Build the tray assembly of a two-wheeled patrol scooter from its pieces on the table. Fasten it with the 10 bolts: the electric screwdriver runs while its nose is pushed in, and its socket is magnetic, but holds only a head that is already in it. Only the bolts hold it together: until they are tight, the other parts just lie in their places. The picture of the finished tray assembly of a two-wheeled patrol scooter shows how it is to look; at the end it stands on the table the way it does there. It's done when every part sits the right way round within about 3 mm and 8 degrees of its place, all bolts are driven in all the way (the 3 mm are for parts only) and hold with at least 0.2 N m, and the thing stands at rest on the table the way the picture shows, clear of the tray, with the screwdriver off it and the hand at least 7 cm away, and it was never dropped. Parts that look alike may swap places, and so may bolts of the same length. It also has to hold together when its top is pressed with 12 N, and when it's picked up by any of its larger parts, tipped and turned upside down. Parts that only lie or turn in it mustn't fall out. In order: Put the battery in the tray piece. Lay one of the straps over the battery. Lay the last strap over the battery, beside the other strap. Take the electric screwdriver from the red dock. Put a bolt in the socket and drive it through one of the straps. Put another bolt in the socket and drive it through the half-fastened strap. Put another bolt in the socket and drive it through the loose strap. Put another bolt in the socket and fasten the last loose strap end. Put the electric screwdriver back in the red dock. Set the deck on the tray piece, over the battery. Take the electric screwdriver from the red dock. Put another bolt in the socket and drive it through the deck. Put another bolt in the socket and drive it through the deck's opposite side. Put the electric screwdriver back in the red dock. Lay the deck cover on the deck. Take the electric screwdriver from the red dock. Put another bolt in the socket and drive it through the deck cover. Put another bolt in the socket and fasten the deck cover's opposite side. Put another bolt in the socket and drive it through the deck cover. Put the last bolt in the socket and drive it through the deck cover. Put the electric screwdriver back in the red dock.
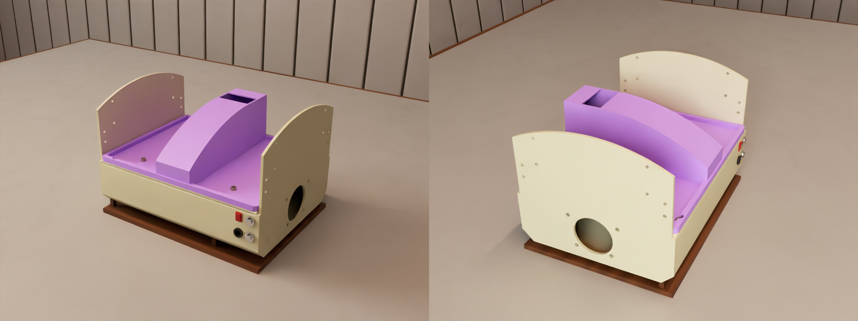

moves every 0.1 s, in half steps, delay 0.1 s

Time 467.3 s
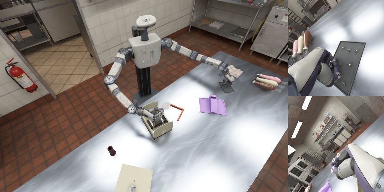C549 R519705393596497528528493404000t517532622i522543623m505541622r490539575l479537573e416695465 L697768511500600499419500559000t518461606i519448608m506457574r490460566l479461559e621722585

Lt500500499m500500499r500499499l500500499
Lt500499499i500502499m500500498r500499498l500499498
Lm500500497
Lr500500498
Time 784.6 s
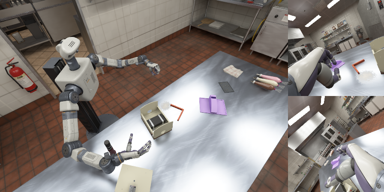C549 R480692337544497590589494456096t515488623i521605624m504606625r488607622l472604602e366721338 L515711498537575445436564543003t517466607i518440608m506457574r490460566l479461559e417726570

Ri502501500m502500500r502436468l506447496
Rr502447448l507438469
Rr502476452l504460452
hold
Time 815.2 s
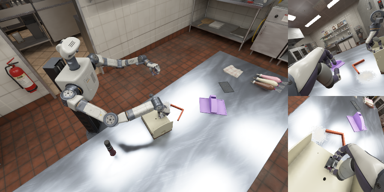C549 R519740411480598496587520545031t515523624i523569625m505570625r489543556l478542551e432698376 L515711498537575445436564543003t517466607i518440608m506457574r490460566l479461559e417726570

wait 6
R497496501
R498498499
R498500499
R500500500
R503500499
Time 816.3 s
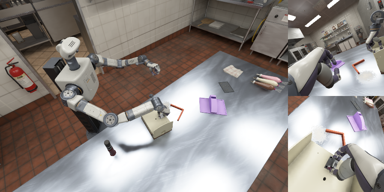C549 R519741410479598496587520545031t515523624i523569625m505570625r489543556l478542551e432698376 L515711498537575445436564543003t517466607i518440608m506457574r490460566l479461559e417726570

hold
R500498500501500503500
R498500499
R498502499
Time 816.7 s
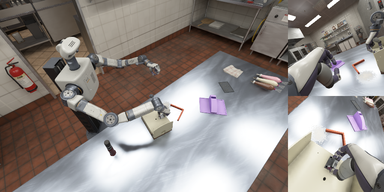C549 R520742410479598496587520545031t515523624i523570625m505570625r489543556l478542551e432698376 L515711498537575445436564543003t517466607i518440608m506457574r490460566l479461559e417726570

hold
R500500500
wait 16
Rm501480492
Rt504545478
hold
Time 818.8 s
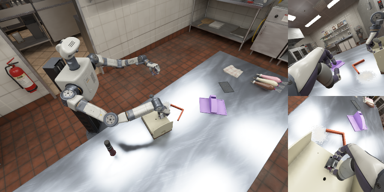C549 R520742410479598496587520545031t515523624i523569625m506570625r489543556l478542551e432699376 L515711498537575445436564543003t517466607i518440608m506457574r490460566l479461559e417726570

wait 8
Rt504545478i498477493
R497504501500498500500t502529490i499486496m499487496
Rt500505499i499498499m500498499
Rt500498500i499502500m500502500
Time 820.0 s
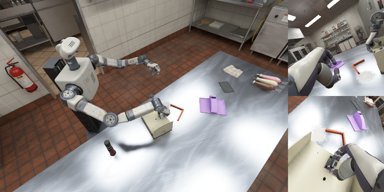C549 R520742410480598496587519545031t516523624i524569625m507570625r489543556l478542551e432699376 L515711498537575445436564543003t517466607i518440608m506457574r490460566l479461559e417726570

R499504502501500503500t500496500i499504500m500504500
Rt500491499i500507500m500508500r500499501l500499501
Rt500485499i500516500m500518501
Rt500489500i500510500m500511500r500498506l501498505
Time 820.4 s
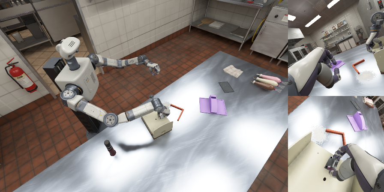C549 R520742411479598497587520545041t516518624i523574625m507574625r490543556l478541551e432699376 L515711498537575445436564543003t517466607i518440608m506457574r490460566l479461559e417726570

Rt500496500i500505500m500505500r500499504l501499504
Rm499498500r500498507
Rl501499503
Rr500499505
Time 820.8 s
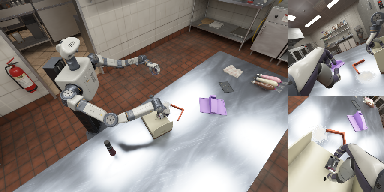C549 R519743411479598497587520545061t515509624i523584625m507584625r490541561l478540555e432699376 L515711498537575445436564543003t517466607i518440608m506457574r490460566l479461559e417726570

Rt500501500r500500502l501499503
hold
hold
Rl500501501
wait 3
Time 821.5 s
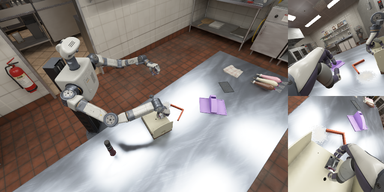C549 R519743411479598497587520545059t516510624i523584625m506583625r490540566l479539559e432699376 L515711498537575445436564543003t517466607i518440608m506457574r490460566l479461559e417726570

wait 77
R500496500
R498490499
R500478500
R502466501498500499500
R500448500500500500500
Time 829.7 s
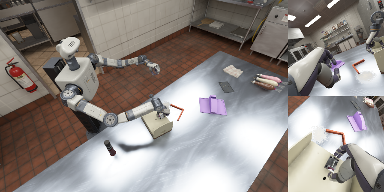C549 R519740410479598497587520545059t516510624i523584625m506583625r490540566l479539559e432698376 L515711498537575445436564543003t517466607i518440608m506457574r490460566l479461559e417726570

R499432497502502501500
R495416491506504501500
R488406488511504501500
R483402479517506501500
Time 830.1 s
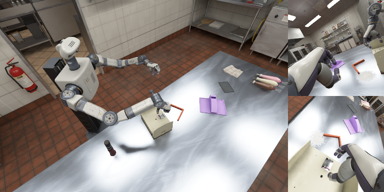C549 R519723410479598500588519544059t516510624i523584625m506583625r490540566l479539559e433691373 L515711498537575445436564543003t517466607i518440608m506457574r490460566l479461559e417726570

R480400473522508501500
R473404468525510503500
R467408467528510502500
R460420463528510502500
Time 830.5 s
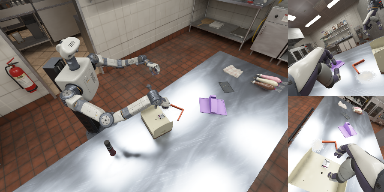C549 R515705405479597515590513542059t516510624i523584625m506583625r490540566l479539559e431686368 L515711498537575445436564543003t517466607i518440608m506457574r490460566l479461559e417726570

R452432457528510502500
R442450449528510502500
R434466443527510504500
R428484437527510504500e430532432
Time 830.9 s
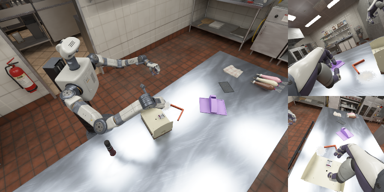C549 R504689397480591536593506537059t516510624i523584625m506583625r490540566l479539559e423687357 L515711498537575445436564543003t517466607i518440608m506457574r490460566l479461559e417726570

R421500432528510502500
R418506430528510502500
R417504432528510502500
R417504432527510504500
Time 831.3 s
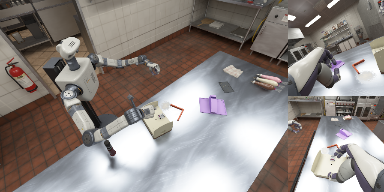C549 R487687383483582555596500530059t516510624i523584625m506583625r490540566l479539560e406696342 L515711498537575445436564543003t517466607i518440608m506457574r490460566l479461559e417727570

R419506429529510505500
R420506429530510503500
R421506432528510502500
R423504433528510502500
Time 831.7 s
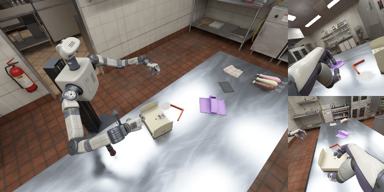C549 R470688369487568572598496521059t516510624i523584625m506583625r490540566l479539559e383701332 L515711498537575445436564543003t517466607i518440608m506457574r490460566l479461559e417726570

R424502431526508501500
R423500433525508503500e420516496
R423502437525508503500
R425510438525508503500
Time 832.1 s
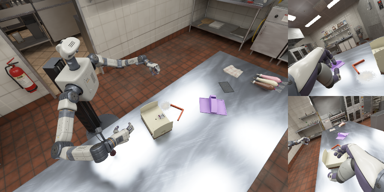C549 R453687355492553585599494513059t516510624i523584625m506583625r490540566l479539559e362701328 L515711498537575445436564543003t517466607i518440608m506457574r490460566l479461559e417726570

R424516436525510503500
R428528437528510502500
R434544443528508502500
R444562449527508504500e465552532
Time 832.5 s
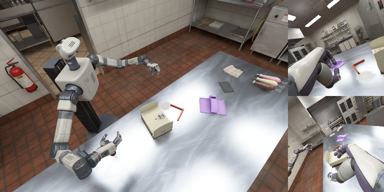C549 R437689342499535594600493503059t516510624i523584625m506583625r490540566l479539560e351713333 L515711498537575445436564543003t517466607i518440608m506457574r490460566l479461559e417726570

R447578457529510505500
R454588465528510502500e469550538
R464590474524508500500
R474582485522506501500
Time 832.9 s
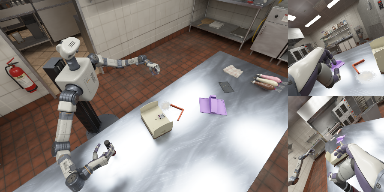C549 R426704332507515599600495494059t516510624i523584625m506583625r490540566l479539560e344724341 L515711498537575445436564543003t517466607i518440608m506457574r490460566l479461559e417726570

R480574500517504501500
R487558514510504502500
R492544521505502503500
R497530521
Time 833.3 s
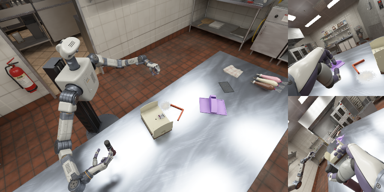C549 R421719332511502599599497489059t516510624i523584625m506583625r490540566l479539560e340732348 L515711498537575445436564543003t517466607i518440608m506457574r490460566l479461559e417726570

R501518516
R503508512500500500500
hold
hold
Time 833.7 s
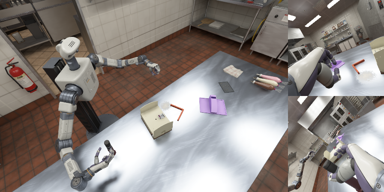C549 R421723335511501599599497489059t516510624i523584625m506583625r490540566l479539560e339735351 L515711498537575445436564543003t517466607i518440608m506457574r490460566l479461559e417726570

hold
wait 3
Rt499498501i500503501m500502500r500500501
Rt499491501i499510501m500507501r500499514l500499504
Rt500484501i498514501m499515501r499511540l501500525
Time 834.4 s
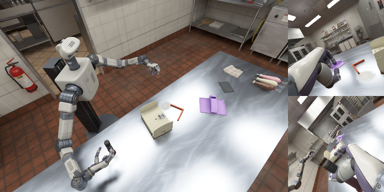C549 R421723335511501599599497489061t515509624i523586626m506584625r490540566l479539560e339735351 L515711498537575445436564543003t517466607i518440608m506457574r490460566l479461559e417726570

Rt500481499i498517498m498519500r497545554l497523546
Ri499512498m498516499r498564540l491557540
Rr499548517l492559519
Rr500523500l495540498
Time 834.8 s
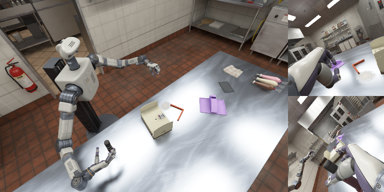C549 R421723335511501599599497489096t515489624i521604625m504604626r487589624l473575610e339735351 L515711498537575445436564543003t517466607i518440608m506457574r490460566l479461559e417726570

Rr500511498l500518493
hold
hold
hold
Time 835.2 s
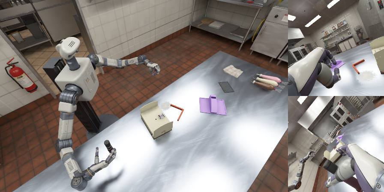C549 R421723335511501599599497489096t515488623i521606624m504606625r487606622l472604602e339735351 L515711498537575445436564543003t517466607i518440608m506457574r490460566l479461559e417726570

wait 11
R501502507
R504502520
R504502537
R506502554e477516525
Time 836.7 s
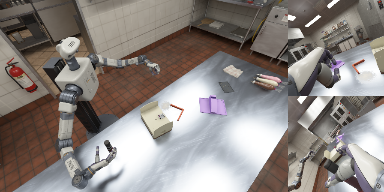C549 R422724340511501599599497489096t515488623i521606624m504606625r487606622l472604602e338737354 L515711498537575445436564543003t517466607i518440608m506457574r490460566l479461559e417726570

R508502563
R508502568
R507500565
R506500558
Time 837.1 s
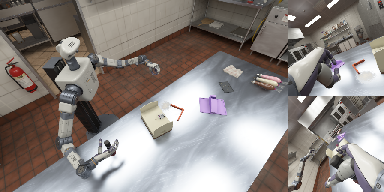C549 R423724352511501599599497489096t515488623i521606624m504606625r487606622l472604602e334740359 L515711498537575445436564543003t517466607i518440608m506457574r490460566l479461559e417726570

R506500545
R504500529
R502500514
R501500507
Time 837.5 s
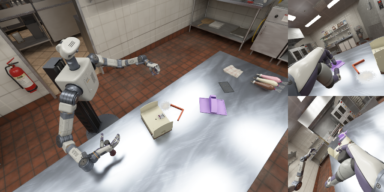C549 R424724361511501599599497489096t515488623i521606624m504606625r487606622l472604602e332743364 L515711498537575445436564543003t517466607i518440608m506457574r490460566l479461559e417726570

hold
hold
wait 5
Ri501500500m501500500r500485501l501495502
Rr501455492l503471507
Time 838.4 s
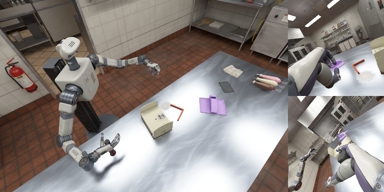C549 R424724361511502599599497489096t515488623i521606624m504606625r487606622l472604602e331743364 L515711498537575445436564543003t517466607i518440608m506457574r490460566l479461559e417726570

Ri502500500m502500500r502437464l506442492
Rr502452447l506441464
Rr502480454l505466453
Rl501492468
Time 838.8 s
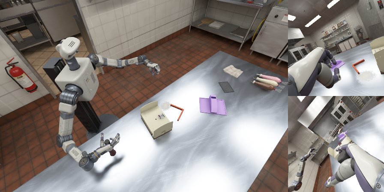C549 R424724361511502599599497489096t515488623i523606624m506606625r489542589l478546595e331743364 L515711498537575445436564543003t517466607i518440608m506457574r490460566l479461559e417726570

Rr500501489l500501487
Rr500503490l501502487
Rr500503489l501502485
Ri500485501m500489500r500502490l500502484
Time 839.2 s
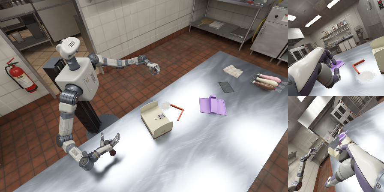C549 R424724362511501599599497489096t515488623i524606624m506606625r490539575l479538574e331743364 L515711498537575445436564543003t517466607i518440608m506457574r490460566l479461559e417726570

Ri500484501m500488500l500502485
Rm500488500r500501491l500501486
Ri500496500m500495500
Rm500495500
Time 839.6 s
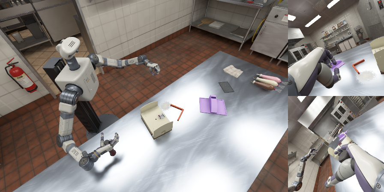C549 R424724362511501599599497489089t515488623i524590625m506594625r490539575l478537574e331743365 L515711498537575445436564543003t517466607i518440608m506457574r490460566l479461559e417726570

Rt500509503i500495501
Rt501526504i499487500m500489499l501502486
Rt501543502i499479498m500482497
Rt502545498i499479497m500481496
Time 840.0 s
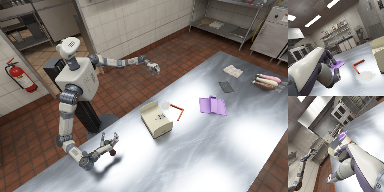C549 R425724362511501599599497489065t515503626i523581626m506585625r490539575l479538574e331743365 L515711498537575445436564543003t517466607i518440608m506457574r490460566l479461559e417726570

Rt501530497i499485497m500487497
Rt499480497i501520501m500515502r500503492l500502486
Rt499471497r500503491l500503485
Rt499470496m500516503r500503490l500503483
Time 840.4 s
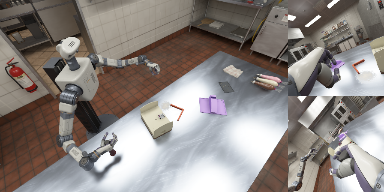C549 R424724362511501599599497489046t516517626i523576625m506579624r490539575l478538574e331743365 L515711498537575445436564543003t517466607i518440608m506457574r490460566l479461559e417726570

Rt499481496r499504489
Rt500490497r500503486l500504483
Rt501497499r499504487l500505482
Rt500506502i500494501m500495500r500502488l500503482
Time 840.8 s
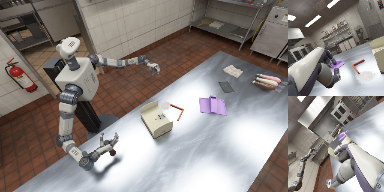C549 R424724362511501599599497489082t515492621i524589625m506589626r490539575l478538573e331743364 L515711498537575445436564543003t517466607i518440608m506457574r490460566l479461559e417726570

Rt500511503i500494500r500502490l500502485
Rt500510503i500494500m500495500r500501491l500502486
Rt500503502i500495500m500495500
Ri500495500m500495499
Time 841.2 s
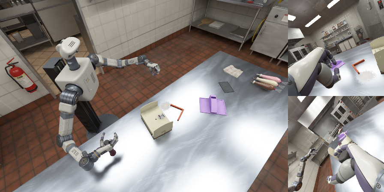C549 R424724362511501599599497489067t515502624i524583625m506584626r490539575l478537573e331743364 L515711498537575445436564543003t517466607i518440608m506457574r490460566l479461559e417726570

Rt500498500i500495500m500495500
Rt500499500i500495500m500495500
Rt500499499i500495500m500495500
Rt500499500i500495500m500495500
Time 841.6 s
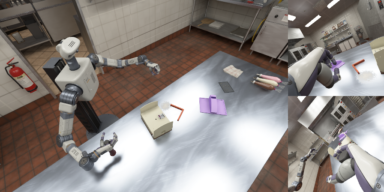C549 R424724362511501599599497489062t515499625i523576625m506577625r490539575l478537573e331743364 L515711498537575445436564543003t517466607i518440608m506457574r490460566l479461559e417726570

Ri500495500m500495500
Ri500495500m500495500
Ri500495500m500495500
Ri500495500m500495500
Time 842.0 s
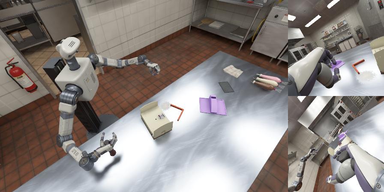C549 R424724362511501599599497489057t515498624i523570625m506571625r490539575l478537573e331743364 L515711498537575445436564543003t517466607i518440608m506457574r490460566l479461559e417726570

Ri500495500m501495500
Ri500495500m501495500
Ri500495500m500495500
Ri500495500m500495500
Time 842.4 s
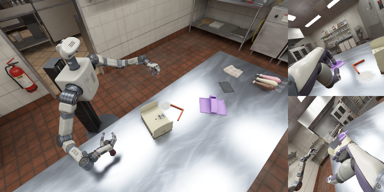C549 R424724362511501599599497489051t515498625i523564625m507565625r490539575l478537573e331743364 L515711498537575445436564543003t517466607i518440608m506457574r490460566l479461559e417726570

Ri500495500m500495500
Ri500495500m500495500
Ri500495500m500495500
Ri500495500m500495500
